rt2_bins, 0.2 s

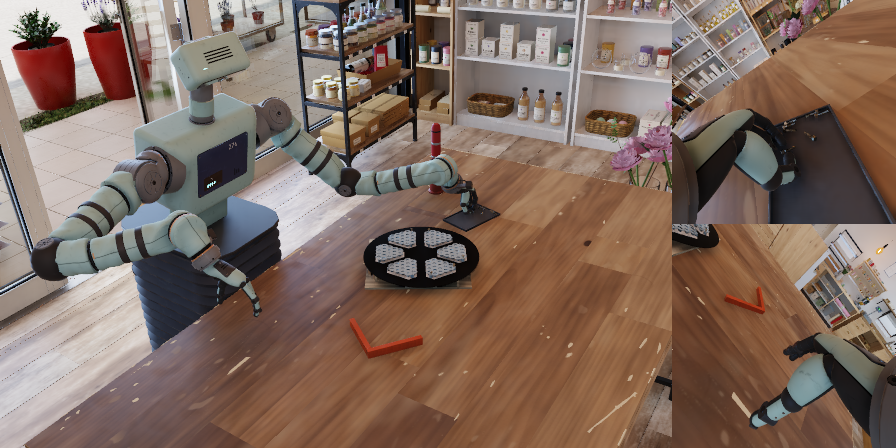R 454 -319 149, 1 0 -100, 98 17 1, 81, tips 13 -11 103, 18 87 105, 3 89 105. L 579 553 1, 26 -2 -96, 5 -100 3, 6, tips 15 -26 90, 15 -53 92, 6 -36 62. Base. Camera 1399 -1148 1007, -55 69 -48, 80 59 -7

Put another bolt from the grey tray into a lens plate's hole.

0 128 128 128 128 128 128 0 128 128 128 128 128 128 128 128 128 128 128 126 128 128 128 237 128 128 128 128 128 128 128 128 128 128 128 128
